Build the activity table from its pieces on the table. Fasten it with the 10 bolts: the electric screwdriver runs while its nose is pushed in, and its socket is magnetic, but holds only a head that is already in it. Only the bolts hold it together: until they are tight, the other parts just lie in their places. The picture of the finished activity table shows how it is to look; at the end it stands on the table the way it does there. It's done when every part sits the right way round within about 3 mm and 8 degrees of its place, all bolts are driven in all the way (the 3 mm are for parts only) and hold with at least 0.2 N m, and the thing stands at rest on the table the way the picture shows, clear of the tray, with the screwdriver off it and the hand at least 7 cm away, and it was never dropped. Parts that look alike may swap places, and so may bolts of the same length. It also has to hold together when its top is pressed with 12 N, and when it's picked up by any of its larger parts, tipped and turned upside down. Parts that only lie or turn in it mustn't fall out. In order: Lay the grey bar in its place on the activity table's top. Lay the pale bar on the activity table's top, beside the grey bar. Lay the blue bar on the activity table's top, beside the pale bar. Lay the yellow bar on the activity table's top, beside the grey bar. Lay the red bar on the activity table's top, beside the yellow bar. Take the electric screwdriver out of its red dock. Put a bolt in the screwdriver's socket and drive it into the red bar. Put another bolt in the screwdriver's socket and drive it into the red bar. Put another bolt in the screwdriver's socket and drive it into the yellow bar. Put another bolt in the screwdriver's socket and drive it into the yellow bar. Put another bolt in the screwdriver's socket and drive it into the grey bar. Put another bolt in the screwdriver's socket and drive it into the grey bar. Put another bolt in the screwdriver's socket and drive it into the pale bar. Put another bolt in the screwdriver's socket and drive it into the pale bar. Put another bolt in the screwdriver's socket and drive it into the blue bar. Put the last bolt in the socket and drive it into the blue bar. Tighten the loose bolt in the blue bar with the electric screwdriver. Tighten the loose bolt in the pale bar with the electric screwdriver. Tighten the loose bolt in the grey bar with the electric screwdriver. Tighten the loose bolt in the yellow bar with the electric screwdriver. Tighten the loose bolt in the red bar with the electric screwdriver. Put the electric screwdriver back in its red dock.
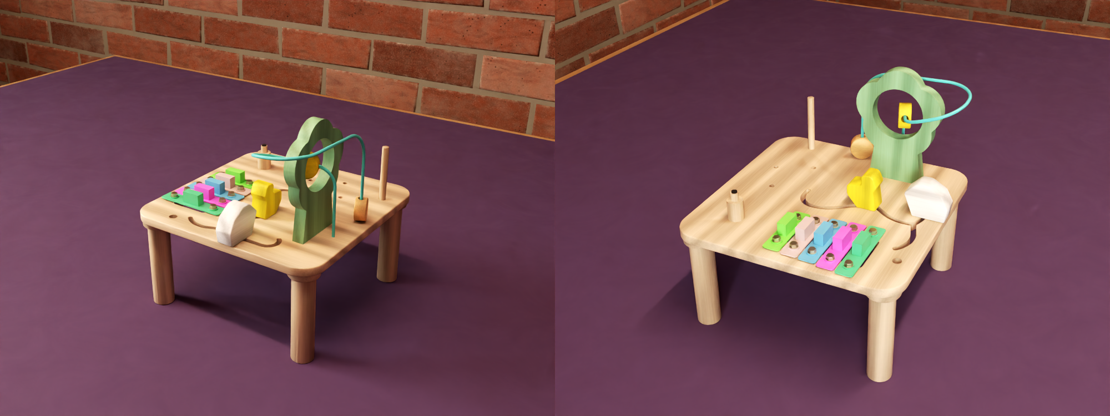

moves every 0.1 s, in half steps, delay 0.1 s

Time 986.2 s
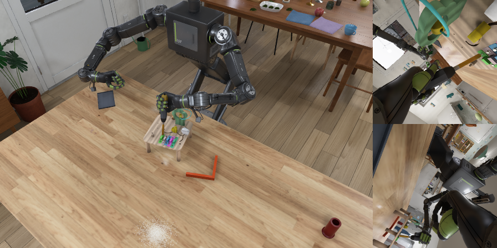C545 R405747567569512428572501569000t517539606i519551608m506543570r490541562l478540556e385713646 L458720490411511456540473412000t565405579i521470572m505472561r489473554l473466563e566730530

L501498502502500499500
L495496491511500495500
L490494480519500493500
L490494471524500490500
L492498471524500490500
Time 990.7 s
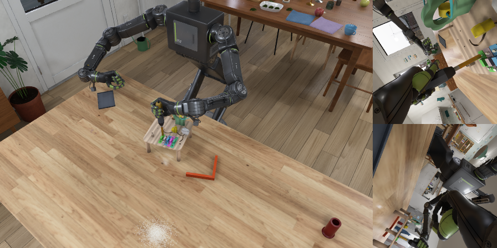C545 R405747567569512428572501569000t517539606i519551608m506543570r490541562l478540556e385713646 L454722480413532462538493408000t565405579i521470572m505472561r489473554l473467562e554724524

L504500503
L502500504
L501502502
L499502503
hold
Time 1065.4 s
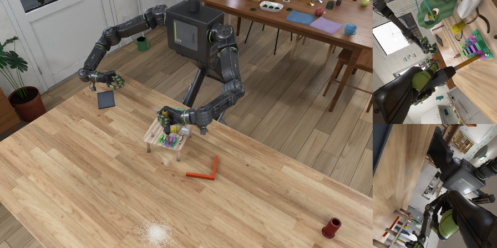C545 R405747567569512428572501569000t517539606i519551608m506543570r490541562l478540556e385712645 L461723467413532462538492408000t565404579i521470571m505472560r489473554l473468560e551718522

hold
hold
hold
hold
hold
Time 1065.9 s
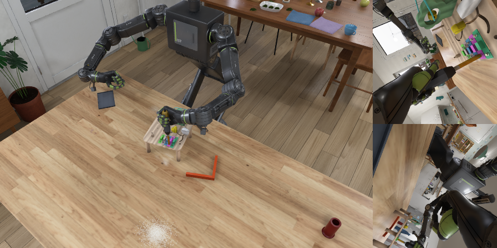C545 R405747567569512428572501569000t517539606i519551608m506543570r490541562l478540556e385712645 L461723467413532462538492408000t565404579i521470571m505472560r489473554l473468560e551718522

hold
hold
hold
hold
L501502502
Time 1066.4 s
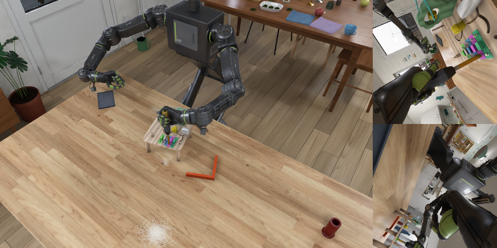C545 R405747567569512428572501569000t517539606i519551608m506543570r490541562l478540556e385712645 L461723467413532462538492408000t565404579i521470571m505472560r489473554l473468560e551718522

L501506502
L501508502e502502499
L501508502
L500508500
L498508501501500502500
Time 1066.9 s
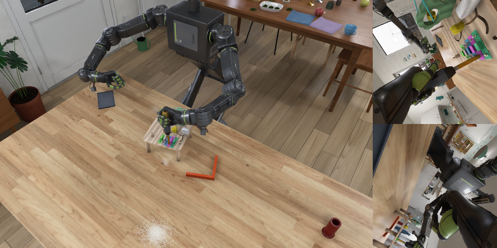C545 R405747567569512428572501569000t517539606i519551608m506543570r490541562l478540556e385713645 L461723467413532462538492408000t565404579i521470571m505473560r489473554l473468560e551718522

L501510502
hold
L501510502
hold
hold
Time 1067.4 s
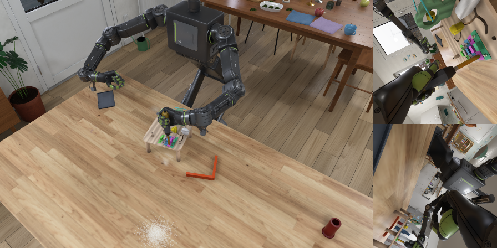C545 R405747567569512428572501569000t517539606i519551608m506543570r490541562l478540556e385713645 L461724467413532462538492408000t565404579i521470571m505473560r489473554l473468560e551718522

hold
hold
hold
hold
hold
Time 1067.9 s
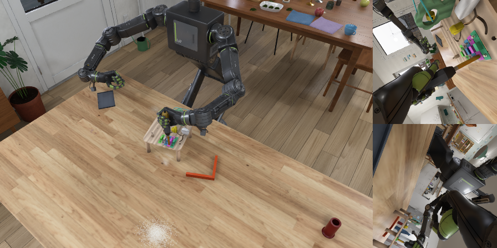C545 R405747567569512428572501569000t517539606i519551608m506543570r490541562l478540556e385713645 L461724467413532462538492408000t565404579i521470571m505473560r489473554l473468560e551718522

hold
L501508502
hold
hold
hold
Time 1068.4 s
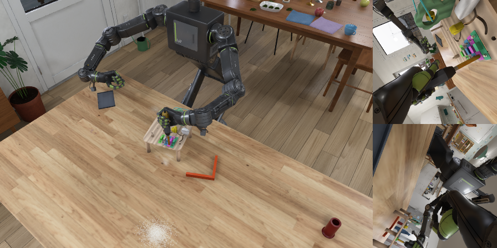C545 R405747567569512428572501569000t517539606i519551608m506543570r490541562l478540556e385713645 L461724467413532462538493408000t565404579i521470571m505473560r489473553l473468560e551718522

hold
hold
hold
hold
hold
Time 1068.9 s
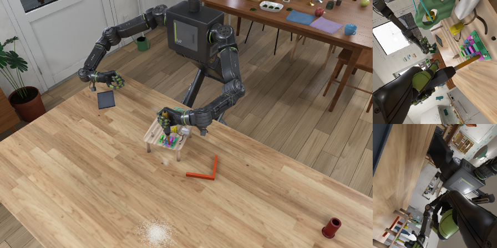C545 R405747567569512428572501569000t517539606i519551608m506543570r490541562l478540556e385713645 L461724467413532462538492408000t565404579i521470571m505473560r489473553l473468560e551718522

hold
hold
hold
hold
hold
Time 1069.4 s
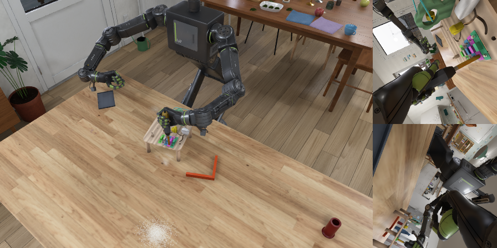C545 R405747567569512428572501569000t517539606i519551608m506543570r490541562l478540556e385713645 L461724467413532462538492408000t565404579i521470571m505473560r489473553l473468560e551718522

hold
hold
hold
hold
hold
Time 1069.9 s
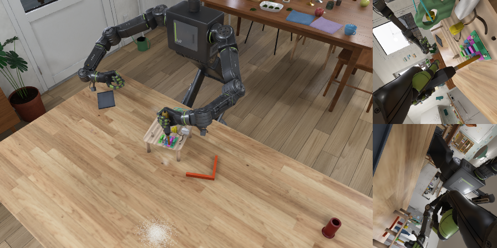C545 R405747567569512428572501569000t517539606i519551608m506543570r490541562l478540556e385713645 L461724467413532462538492408000t565404579i521470571m505473560r489473553l473468560e551718522

hold
hold
hold
hold
hold
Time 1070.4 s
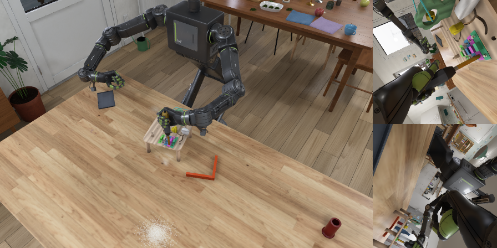C545 R405747567569512428572501569000t517539606i519551608m506543570r490541562l478540556e385713645 L461724467413532462538492408000t565404579i521470571m505473560r489473553l473468560e551718522

hold
hold
hold
hold
hold
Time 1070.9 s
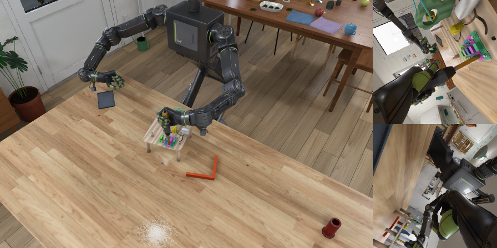C545 R405747567569512428572501569000t517539606i519551608m506543570r490541562l478540556e385713645 L461724467413532462538492408000t565404579i521470571m505473560r489473553l473468560e551718522

hold
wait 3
L501500502
L502492504
L489494510495500491500
L471504517491500478500
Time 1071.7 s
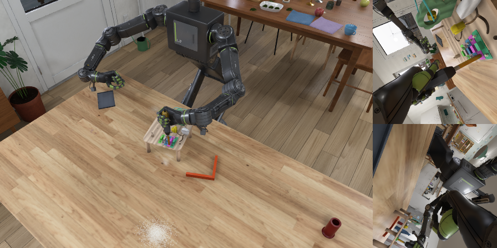C545 R405747567569512428572501569000t517539606i519551608m506543570r490541562l478540556e385713645 L461723467414533462538492408000t565404579i521470571m505473560r489473554l473468560e551718521

L462508522488500468500
L461510520487500466500
L461512520487500466500
L465514520488500468500
L478504514493498477500
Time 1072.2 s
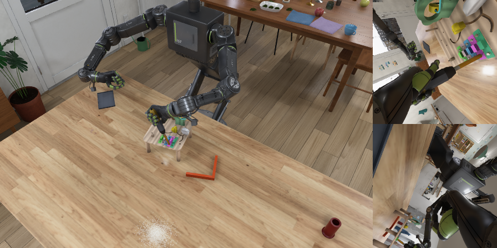C545 R405747567569512428572501569000t517539606i519551608m506543570r490541562l478540556e385713646 L451728471426552457531470410000t565405579i521471571m505473560r489473554l473468560e544712519

L493486508
L509476504501498502500
L521474505505500511500e521498498
L533476508509500518500
L547476512509500522500
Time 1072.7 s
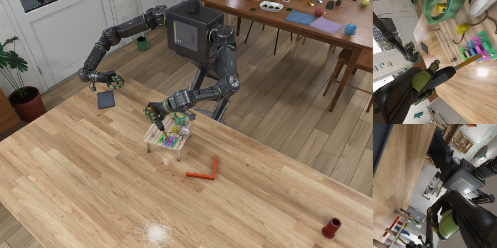C545 R405747567569512428572501569000t517539606i519551608m506543570r490541562l478540556e385713646 L452725473428554457531470410000t565404579i521470572m505473561r489473554l473468560e543710519

L555478515509500527500
L560478517510500529500
L557484516511500526500
L548490511510500524500
L534498505508500521500
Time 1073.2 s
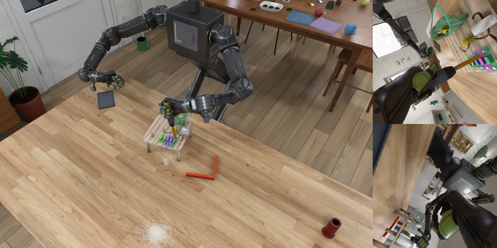C545 R405747567569512428572501569000t517539606i519551608m506543570r490541562l478540556e385713646 L466720476417539460537486408000t565404579i521470572m505473561r489473554l473468560e561717522

L521502501505502515500
L509502500
L503500501501500502500
hold
hold
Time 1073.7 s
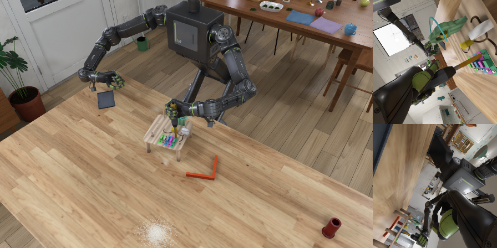C545 R405747566569512428572501569000t517539606i519551608m506543570r490541562l478540556e385713645 L469720476413531462538493408000t565404579i521470572m505473561r489473554l473468560e565722525

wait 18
L501500502
L500502500
L500502500
L503502501
hold
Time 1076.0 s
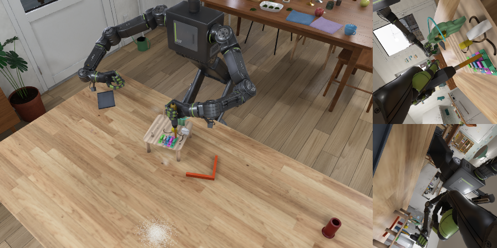C545 R405747567569512428572501569000t517539606i519551608m506543570r490541562l478540556e385713646 L469721476413531462538493408000t565404579i521470572m505473561r489473554l473468560e565722525

L501498502
L496500502
hold
L501496502
L503496501
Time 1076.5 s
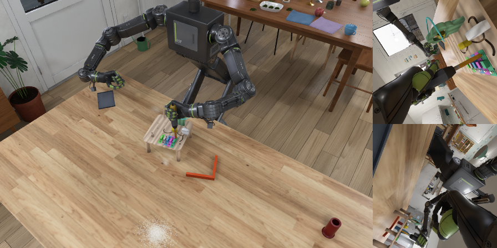C545 R405747567569512428572501569000t517539606i519551608m506543570r490541562l478540556e385713646 L469722476413532462538493408000t565404579i521470571m505473561r489473554l473468560e565722525

L502496504
L501496506
L499496503
hold
L501496502
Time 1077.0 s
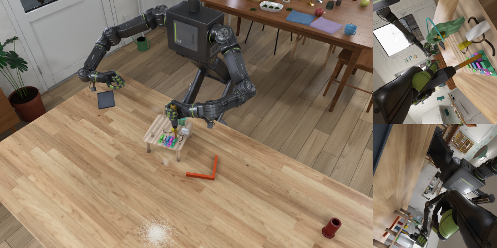C545 R405747567569512428572501569000t517539606i519551608m506543570r490541562l478540556e385713646 L469722476413532462538493408000t565404579i521470571m505473561r489473554l473468560e565722525

L504496503
L502498504
hold
L499500503
hold
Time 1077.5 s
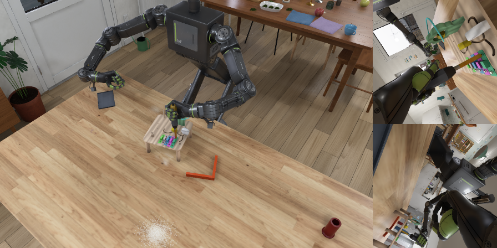C545 R405747567569512428572501569000t517539606i519551608m506543570r490541562l478540556e385713646 L469722476413531462538493408000t565404579i521470571m505473561r489473554l473468560e565722525

hold
hold
hold
hold
hold
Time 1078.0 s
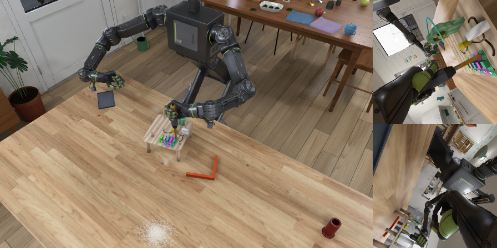C545 R405747567569512428572501569000t517539606i519551608m506543570r490541562l478540556e385713645 L469722476413532462538493408000t565404579i521470571m505473561r489473554l473468560e565722525

hold
hold
hold
hold
hold
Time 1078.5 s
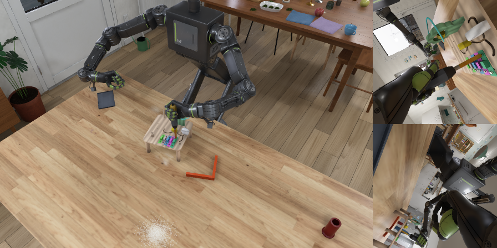C545 R405747567569512428572501569000t517539606i519551608m506543570r490541562l478540556e385713645 L469722476413532462538493408000t565404579i521470571m505473561r489473554l473468560e565722525

hold
hold
hold
hold
hold
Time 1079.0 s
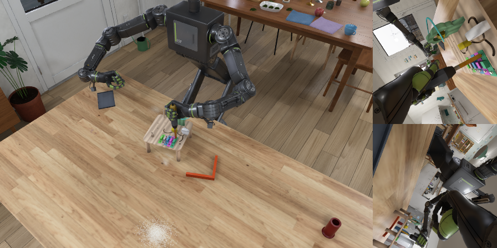C545 R405747567569512428572501569000t517539606i519551608m506543570r490541562l478540556e385713645 L469722476413532462538493408000t565404579i521470571m505473561r489473554l473468560e565722525

hold
hold
hold
hold
hold
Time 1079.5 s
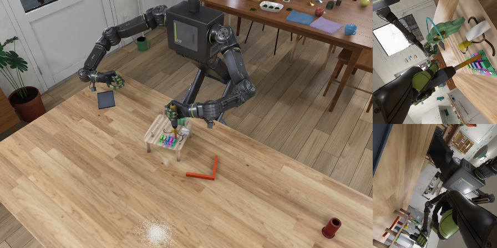C545 R405747567569512428572501569000t517539606i519551608m506543570r490541562l478540556e385713645 L469722476413532462538493408000t565404579i521470571m505473561r489473554l473468560e565722525

L502502504
L502504504
L501506502
L503508501
L503510501
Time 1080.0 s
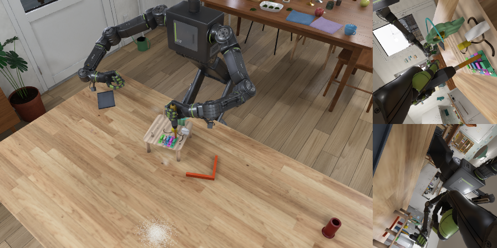C545 R405747567569512428572501569000t517539606i519551608m506543570r490541562l478540556e385713645 L469723476413532462538493408000t565404579i521470571m505473561r489473554l473468560e565722525

L502510499
L501510502
L501510502
L501512502
hold
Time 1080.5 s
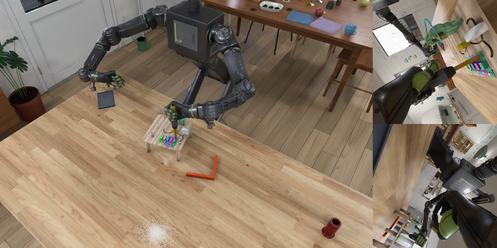C545 R405747567569512428572501569000t517539606i519551608m506543570r490541562l478540556e385713645 L469723476413532462538493408000t565404579i521470571m505473561r489473554l473468560e564723525

hold
hold
hold
hold
hold
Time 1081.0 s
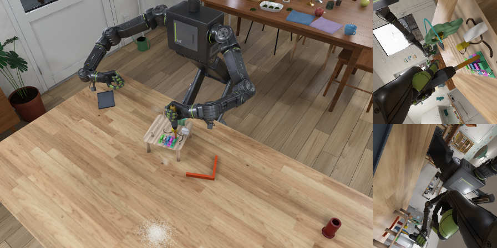C545 R405747567569512428572501569000t517539606i519551608m506543570r490541562l478540556e385713645 L469724476414532462538493408000t565404579i521470571m505473561r489473554l473468560e564723525

hold
hold
hold
hold
hold
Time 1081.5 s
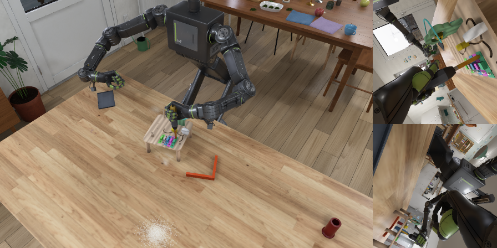C545 R405747567569512428572501569000t517539606i519551608m506543570r490541562l478540556e385713645 L469724476413532462538493408000t565404579i521470571m505473561r489473554l473468560e564723525

hold
hold
hold
hold
hold
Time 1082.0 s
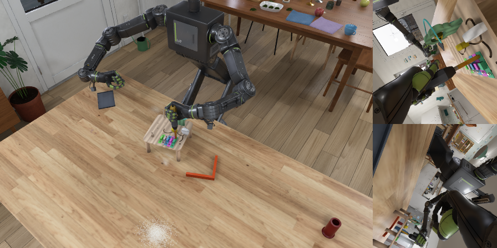C545 R405747567569512428572501569000t517539606i519551608m506543570r490541562l478540556e385713645 L469724476413532462538493408000t565404579i521470571m505473561r489473554l473468560e564723525

hold
L502508504501502502500
hold
hold
L501508502
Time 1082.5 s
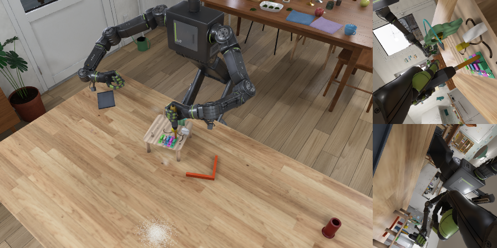C545 R405747567569512428572501569000t517539606i519551608m506543570r490541562l478540556e385713645 L469724476413532462538493408000t565404579i521470571m505473561r489473554l473468560e565723525

Le503500501
hold
hold
hold
hold
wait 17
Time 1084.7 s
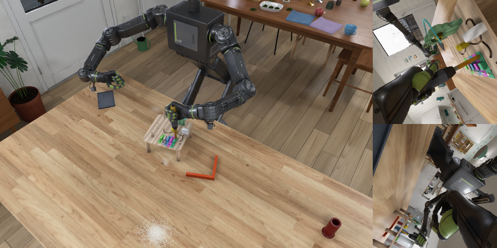C545 R405747567569512428572501569000t517539606i519551608m506543570r490541562l478540556e385713645 L469724476413532462538493408000t565404579i521470571m505473561r489473554l473468560e565722525

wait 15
R503492501 L502504504
R502472499 L502494504
R502450499 L498490505498500496500
R503436501 L481496512494500483500
R504432503 L464502518488500472500
R502432504 L461506520487500466500
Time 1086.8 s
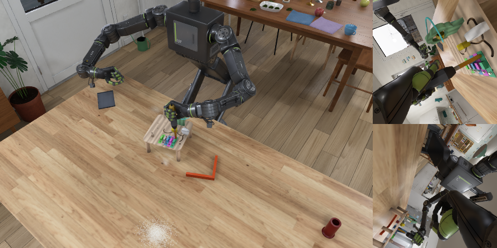C545 R405738566569512428572501569000t517539606i519551608m506543570r490541562l478540556e383709648 L467724476415536461537489408000t565404579i521470572m505473561r489473554l473468560e564721524

R500432504 L461508520487500466500
R500432504 L463510519487500466500
R502432504 L468508516489500470500
R500434504e496470502 L481494512493500481500
R502438504 L496478506500498496500
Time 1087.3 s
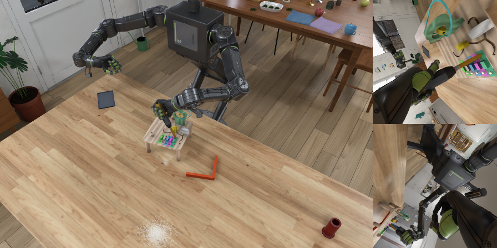C545 R405720566569512428572501569000t517539606i519551608m506543570r490541562l478540556e381702651 L458728480429555456530468410000t565404579i521470572m505473561r489473554l473468560e554714520

R504446503 L504472503503498505500
R505460502 L507470501506500512500
R503478501 L513460495508500521500
L524454490511500526500
R503498501 L535460489511500526500
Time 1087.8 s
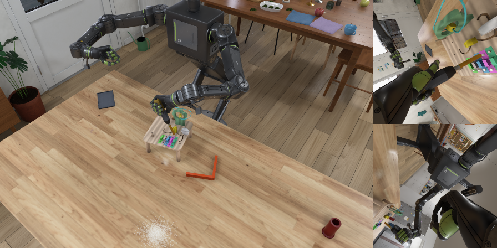C545 R405708567569512428572501569000t517539606i519551608m506543570r490541562l478540556e381697652 L458721481425551457533473410000t565404579i521470572m505473561r489473554l473468560e555712520

R503498501 L541462488509500527500
L540466486509500527500
L536470486509500522500
L526476489506500517500
L515482495504500512500
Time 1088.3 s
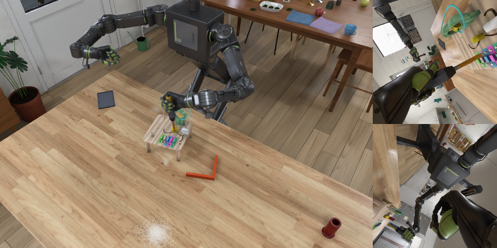C545 R406708567569512428572501569000t517539606i519551608m506543570r490541562l478540556e381697652 L467711477415535461538490408000t565404579i521470572m505473561r489473554l473468560e562716523

hold
hold
L502496504
hold
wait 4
B500502500
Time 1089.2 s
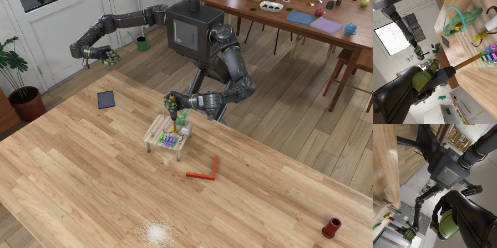C545 R406708566569512428572501569000t517539606i519551608m506543570r490541562l478540556e381697652 L469709476413531462538493408000t565404579i521470572m505473561r489473554l473468560e563717523

B500506500
B500513500
B500519500
B500525500
B500531500
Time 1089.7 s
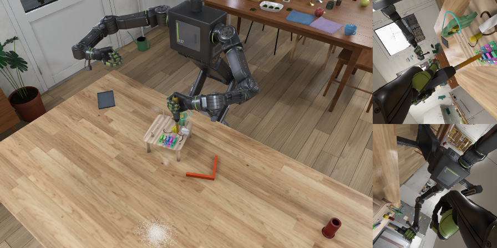C545 R410708563569512428572501569000t517539606i519551608m506543570r490541562l478540556e385697649 L473709472413531462538493408000t565404579i521470572m505473561r489473554l473468560e567717520

B500536500
B500541500
B500545500
B500550500
B500554501
